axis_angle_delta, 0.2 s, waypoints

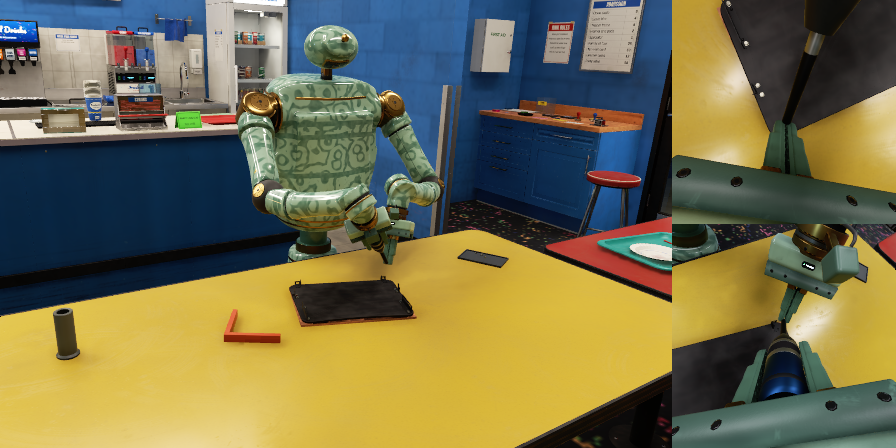R 483 -78 173, -39 59 -70, 48 78 40, 36. L 419 15 84, 20 -28 -94, -82 -57 0, 2. Base. Camera 1611 -907 661, -81 50 -30, 52 85 3

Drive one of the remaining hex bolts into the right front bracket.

right position: 0.0 0.0 0.0; rotation: 0.84 -0.46 0.29 0.4; gripper: 0.0
left position: 0.0 -0.1 0.0; rotation: -0.92 -0.38 -0.10 0.4; gripper: 0.0
base: 0.0 0.1 0.0
